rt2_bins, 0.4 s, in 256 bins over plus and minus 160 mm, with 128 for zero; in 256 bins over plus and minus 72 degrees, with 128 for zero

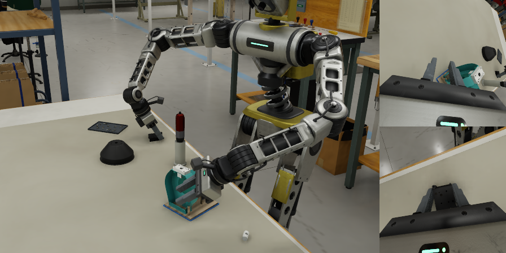R 269 -373 18, -45 20 -87, 41 91 0, 46. L 623 172 119, 36 -68 -64, -62 -69 39, 30. Base. Camera 1278 920 724, -62 -68 -38, -74 67 1

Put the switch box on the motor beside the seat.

0 128 128 136 128 128 128 162 128 128 128 128 128 128 185 128 128 128
